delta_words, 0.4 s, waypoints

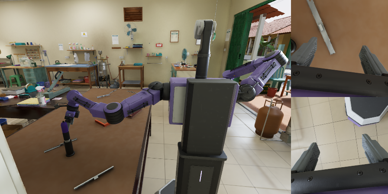R 670 405 1064, -5 90 -42, -99 0 11, 94. L -509 483 816, -32 94 -8, -21 2 98, 94. Base. Camera 581, 0 33 95, 100 0 0

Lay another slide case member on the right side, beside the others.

R right 0 L left 23 up 24 near 38 tipnear 1 cw 37 tipright 12 open 1 B500500500
